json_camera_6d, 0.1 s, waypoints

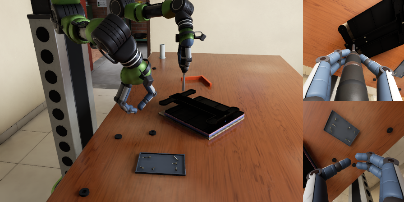R -45 28 740, -2 92 39, -83 20 -52, 9, tips 0 -14 130, 12 13 131, -12 13 131. L 141 -149 1060, 2 90 43, 16 43 -89, 20, tips 0 20 145, 12 -16 146, -12 -18 146. Base. Camera 511, -2 -91 -42
{"right": {"position": [-0.045, 0.028, 0.740], "rotation": [0.556, 0.334, -0.761, -0.831, 0.203, -0.518], "gripper": 0.009, "thumb": [0.000, -0.014, 0.130], "index": [0.012, 0.013, 0.131], "middle": [-0.012, 0.013, 0.131]}, "left": {"position": [0.141, -0.149, 1.060], "rotation": [0.987, -0.085, 0.133, 0.157, 0.426, -0.891], "gripper": 0.020, "thumb": [0.000, 0.020, 0.145], "index": [0.012, -0.016, 0.146], "middle": [-0.012, -0.018, 0.146]}, "base": [0.000, 0.000, 0.000]}

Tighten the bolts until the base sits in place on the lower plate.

{"right": {"position": [-0.044, 0.029, 0.739], "rotation": [0.560, 0.333, -0.759, -0.829, 0.203, -0.522], "gripper": 0.009, "thumb": [0.000, -0.012, 0.130], "index": [0.012, 0.012, 0.131], "middle": [-0.012, 0.012, 0.131]}, "left": {"position": [0.141, -0.149, 1.060], "rotation": [0.987, -0.092, 0.131, 0.158, 0.424, -0.892], "gripper": 0.006, "thumb": [0.000, -0.012, 0.127], "index": [0.012, 0.006, 0.136], "middle": [-0.012, 0.007, 0.134]}, "base": [0.000, 0.000, 0.000]}
